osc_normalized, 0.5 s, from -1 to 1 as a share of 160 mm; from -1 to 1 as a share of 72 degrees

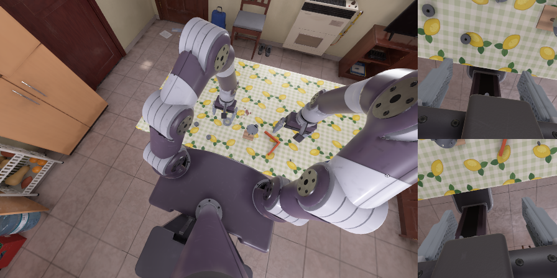R 354 -218 380, 1 0 -100, 0 -100 0, 94. L 405 85 286, 0 0 -100, 0 -100 0, 94. Base. Camera -4 19 945, 35 13 -93, 35 -94 0

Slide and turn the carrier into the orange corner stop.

[-0.001, -0.002, -0.100, 0.000, 0.000, 0.000, -1.00, 0.002, -0.002, -0.100, 0.000, 0.000, 0.000, -1.00, 0.000, 0.000, 0.000]
